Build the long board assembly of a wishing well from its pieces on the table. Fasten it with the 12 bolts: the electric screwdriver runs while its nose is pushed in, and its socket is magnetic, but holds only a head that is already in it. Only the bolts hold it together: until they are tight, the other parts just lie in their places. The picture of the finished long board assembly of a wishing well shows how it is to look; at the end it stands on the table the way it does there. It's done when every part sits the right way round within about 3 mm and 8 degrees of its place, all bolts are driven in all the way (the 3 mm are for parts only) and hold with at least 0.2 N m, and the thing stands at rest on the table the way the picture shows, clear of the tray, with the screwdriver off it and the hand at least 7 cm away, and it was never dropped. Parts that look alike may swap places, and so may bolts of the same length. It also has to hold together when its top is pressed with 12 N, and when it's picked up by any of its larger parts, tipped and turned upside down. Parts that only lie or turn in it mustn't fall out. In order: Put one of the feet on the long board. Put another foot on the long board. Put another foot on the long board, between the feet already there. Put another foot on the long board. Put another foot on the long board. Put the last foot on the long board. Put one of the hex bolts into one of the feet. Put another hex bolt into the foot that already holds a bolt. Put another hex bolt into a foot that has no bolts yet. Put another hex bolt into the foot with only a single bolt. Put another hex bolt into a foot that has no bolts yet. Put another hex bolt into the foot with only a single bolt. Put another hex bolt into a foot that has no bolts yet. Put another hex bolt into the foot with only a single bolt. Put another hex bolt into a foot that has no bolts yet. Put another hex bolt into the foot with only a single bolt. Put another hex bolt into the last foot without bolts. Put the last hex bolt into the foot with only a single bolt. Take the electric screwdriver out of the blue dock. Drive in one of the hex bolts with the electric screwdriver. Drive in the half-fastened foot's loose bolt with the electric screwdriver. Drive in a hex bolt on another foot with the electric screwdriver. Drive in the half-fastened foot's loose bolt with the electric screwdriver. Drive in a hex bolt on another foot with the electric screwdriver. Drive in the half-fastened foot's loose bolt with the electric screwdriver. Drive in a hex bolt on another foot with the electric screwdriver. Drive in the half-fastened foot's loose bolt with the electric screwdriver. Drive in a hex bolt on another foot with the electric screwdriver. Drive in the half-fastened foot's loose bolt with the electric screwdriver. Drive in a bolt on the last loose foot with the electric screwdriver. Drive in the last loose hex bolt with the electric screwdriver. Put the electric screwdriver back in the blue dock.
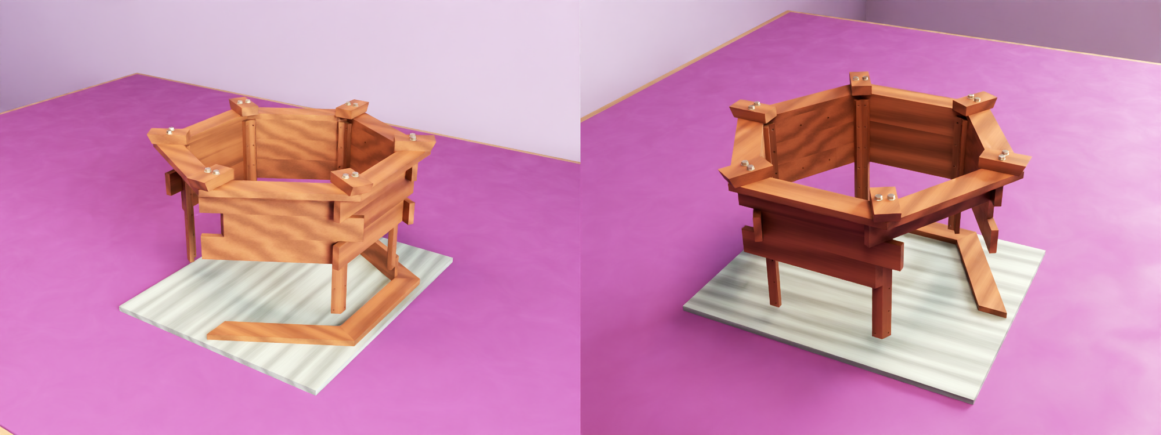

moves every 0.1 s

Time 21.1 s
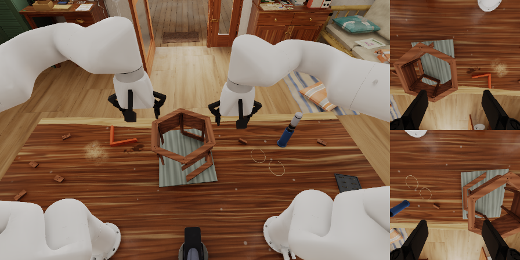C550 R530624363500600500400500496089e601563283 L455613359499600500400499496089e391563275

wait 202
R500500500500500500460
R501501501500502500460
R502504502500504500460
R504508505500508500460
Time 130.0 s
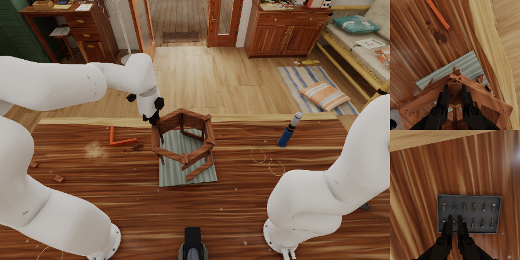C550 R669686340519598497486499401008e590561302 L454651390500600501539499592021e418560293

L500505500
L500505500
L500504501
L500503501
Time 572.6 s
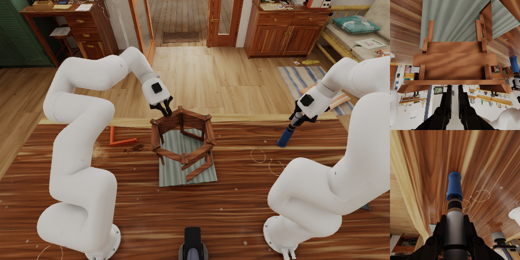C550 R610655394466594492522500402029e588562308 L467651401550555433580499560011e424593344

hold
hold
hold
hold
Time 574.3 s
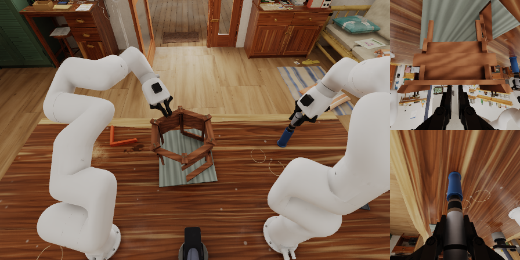C550 R610655394466594492522500402029e588562308 L467651401550555433580499560011e424593344

hold
hold
hold
hold
L499507499
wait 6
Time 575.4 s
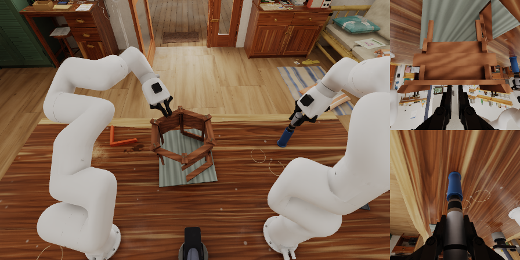C550 R610655394466594492522500402029e588562308 L467651401550555433580499560011e424593344

hold
hold
hold
hold
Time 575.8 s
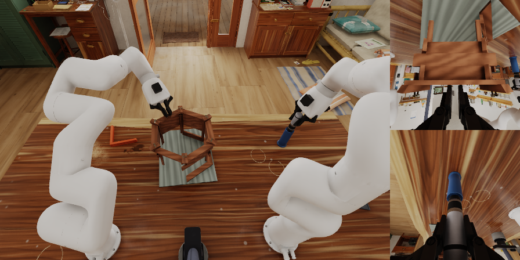C550 R610655394466594492522500402029e588562308 L467651401550555433580499559011e424593344

hold
hold
hold
hold
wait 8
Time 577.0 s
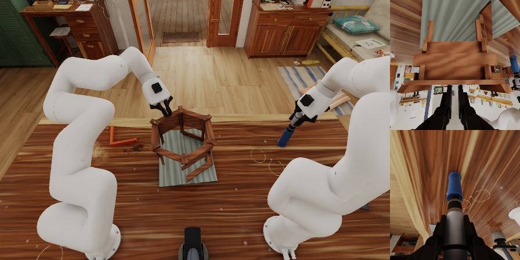C550 R610655394466594492522500402029e588562308 L467651401550555433580499559011e424593344

hold
hold
hold
hold
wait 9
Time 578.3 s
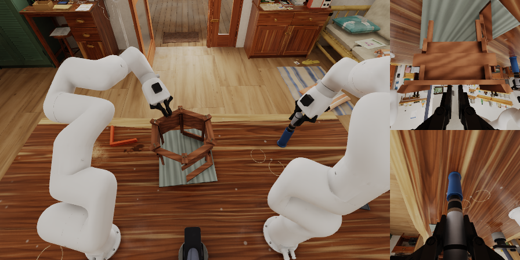C550 R610655394466594492522500402029e588562308 L467651401550555433580499559011e424593344

hold
hold
hold
hold
hold
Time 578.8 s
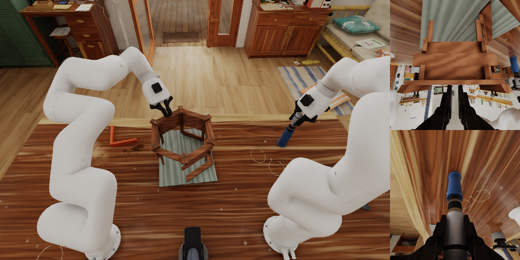C550 R610655394466594492522500402029e588562308 L467651401550555433580499559011e424593344

hold
hold
hold
hold
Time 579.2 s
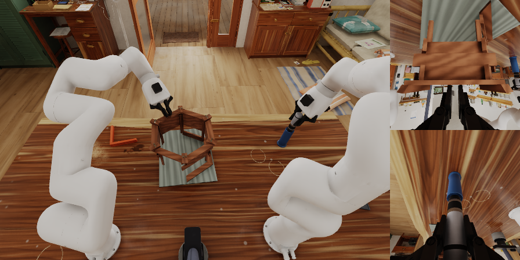C550 R610655394466594492522500402029e588562308 L467651401550555433580499559011e424593344

hold
hold
hold
hold
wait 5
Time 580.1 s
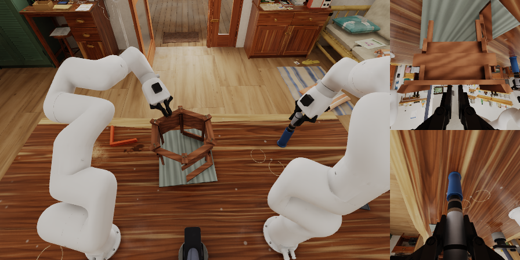C550 R610655394466594492522500402029e588562308 L467651401550555433580499559011e424593344

hold
hold
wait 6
R500499500
R500496500
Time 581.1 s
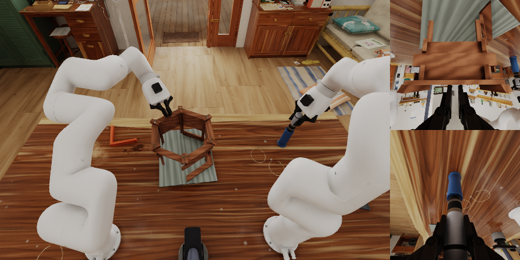C550 R610655394466594492522500402029e588562308 L467651401550555433580499559011e424593344

R500489500
R499479500
R499470501
R500465501
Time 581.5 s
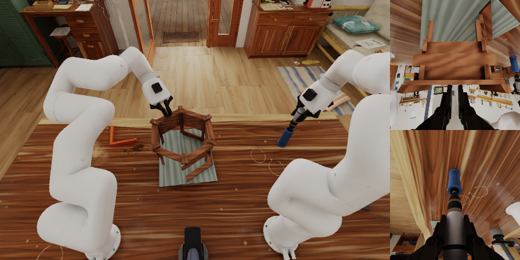C550 R609646394467594492522499402029e587561306 L467651401550555433580499559011e424593344

R501464501
R501464501
R501463501
R500463501
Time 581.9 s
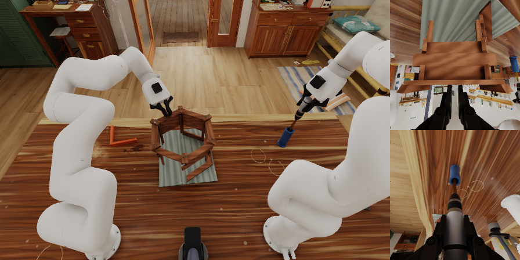C550 R610632394467594492522499402029e586561304 L467651401550555433580499559010e424593344

R497462500
R487459497
R475458493
R463463489
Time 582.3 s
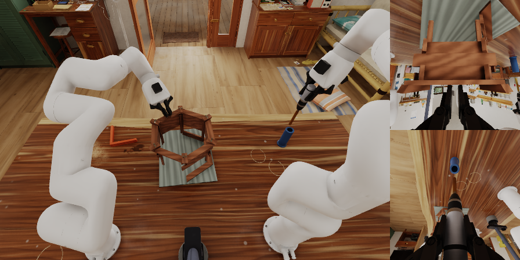C550 R603615393467594492522500402029e584560301 L467651401550555433580499559010e424593344

R456470486
R454476485e480498479
R452477484
R451479483
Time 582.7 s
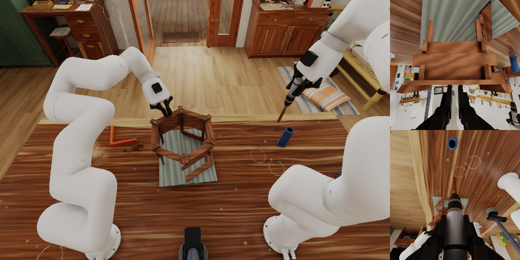C550 R584605386467594492522500402029e576559292 L467651401550555433580499559011e424593344

R451482482
R449482483
R447483485
R447485486
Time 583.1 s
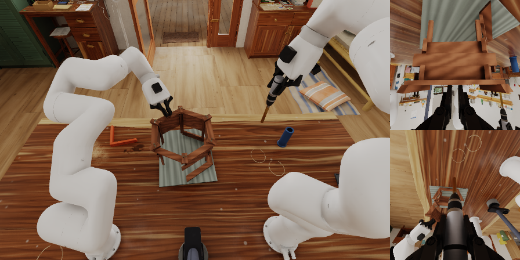C550 R563599379467594492522499402029e570560283 L467651401550555433580499559011e424593344

R448486485
R446486485
R448488486
R447491485
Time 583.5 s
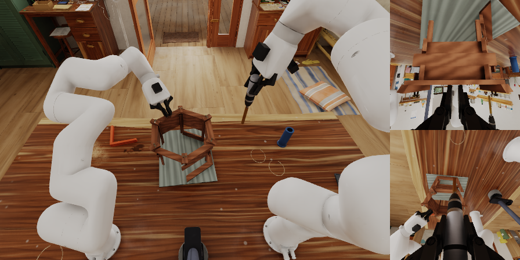C550 R541594373467594492522499402029e566561277 L467651401550555433580499559010e424593344

R447494484
R446499484
R451505486e491504489
R461515488
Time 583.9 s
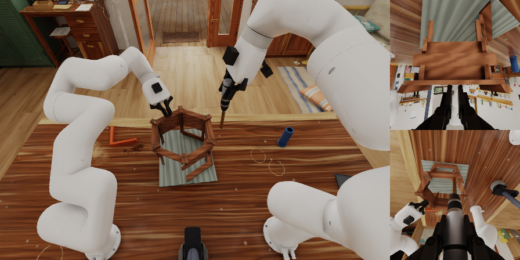C550 R520594367467594492522499402029e564562272 L467651401550555433580499559010e424593344

R473520491
R486517496
R496509500
hold
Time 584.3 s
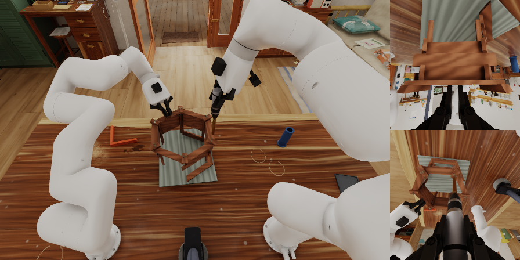C550 R515601365467594492522499402029e562563269 L467651401550555433580499559010e424593344

hold
hold
hold
hold
R500500500
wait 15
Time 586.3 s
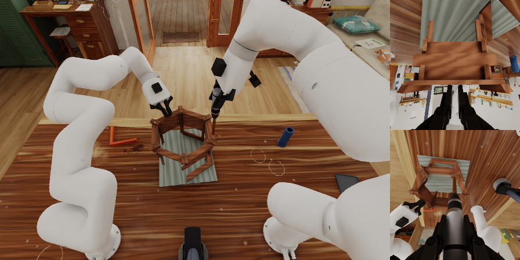C550 R515601365467594492522499402029e562564269 L467651401550555433580499559010e424593344

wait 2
R500501500
R500503501
R500508501
R500513501
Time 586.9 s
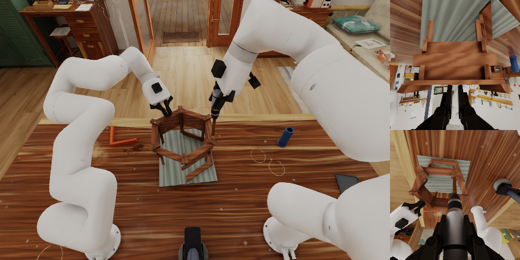C550 R515603365467594492522499402029e562564269 L467651401550555433580499559010e424593344

R500515501
R500512500
R500508500
R500506500
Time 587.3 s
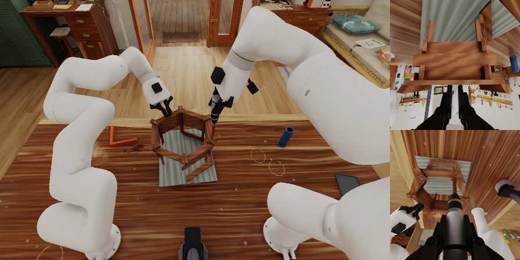C550 R515608366467594492522499402029e562564268 L467651401550555433580499559010e424593344

R500503501
R500502501
hold
hold
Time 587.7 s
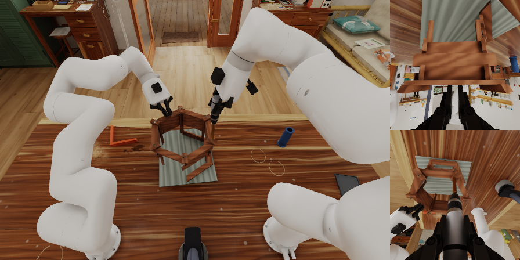C550 R515608366466594492522499402029e562564269 L467651401550555433580499559010e424593344

R500501500
hold
hold
hold
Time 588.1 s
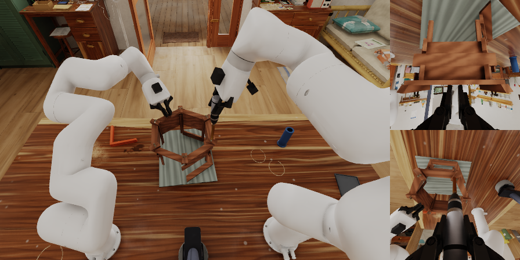C550 R515608366466594492522499402029e562564268 L467651401550555433580499559010e424593344

hold
hold
hold
hold
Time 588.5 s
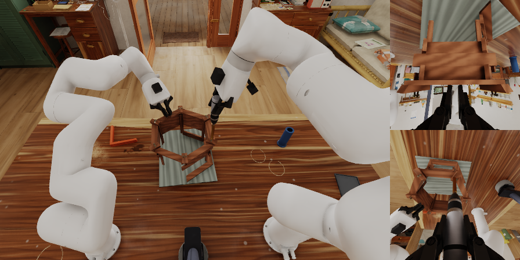C550 R515608366466594492522499402029e562564268 L467651401550555433580499559010e424593344

hold
R500502500
R500503500
R500504500
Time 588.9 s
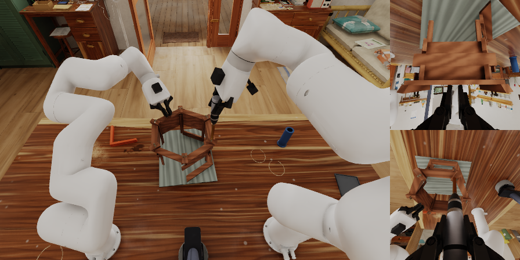C550 R515609366466594492522499402029e562564268 L467651401550555433580499559010e424593344

R500505500
R500506500
R500507500
R500506500
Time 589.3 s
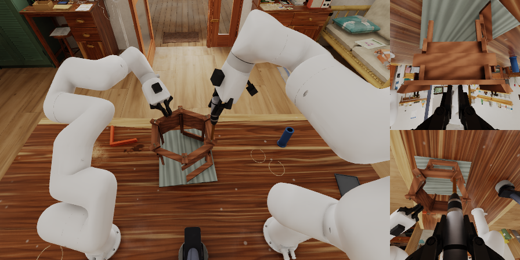C550 R515610366466594491522499402029e562564268 L467651401550555433580499559010e424593344

R500506500
hold
hold
hold
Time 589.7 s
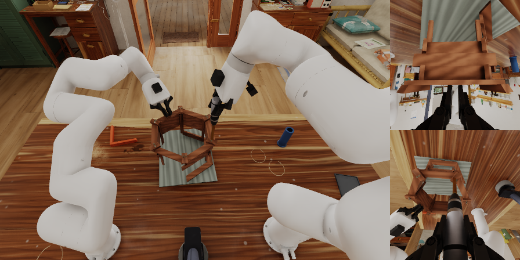C550 R515610366466594491522499402029e562564268 L467651401550555433580499559010e424593344

R500505500
hold
hold
hold
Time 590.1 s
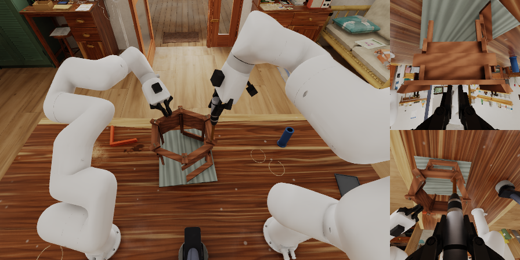C550 R515610366466594491522499402029e562564268 L467651401550555433580499559010e424593344

hold
R500505500
hold
hold
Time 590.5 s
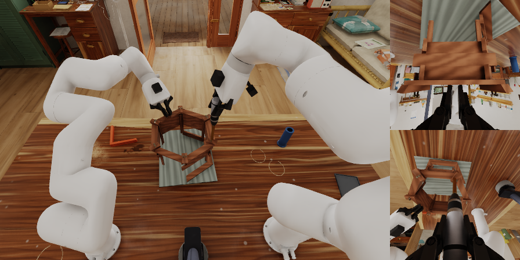C550 R515610366466594491522499402029e562564268 L467651401550555433580499559010e424593344

hold
hold
hold
hold
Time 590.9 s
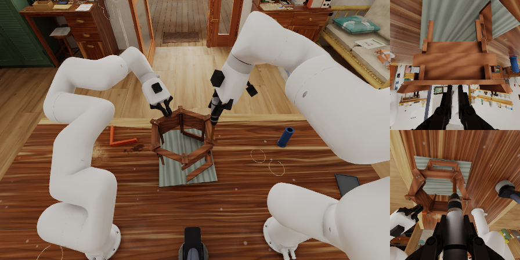C550 R515610366466594491522499402029e562564268 L467651401550555433580499559010e424593344

hold
hold
R499505500
hold
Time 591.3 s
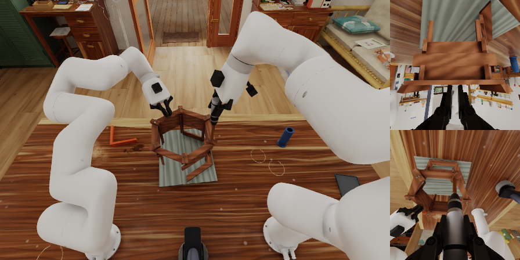C550 R515611366467594491522499402029e562564268 L467651401550555433580499559010e424593344

hold
hold
hold
hold
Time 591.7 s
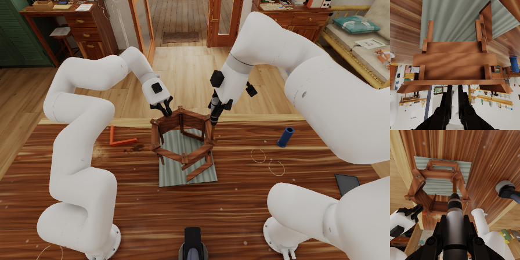C550 R515611366467594491522499402029e562564268 L467651401550555433580499559010e424593344

hold
hold
R500504500
hold
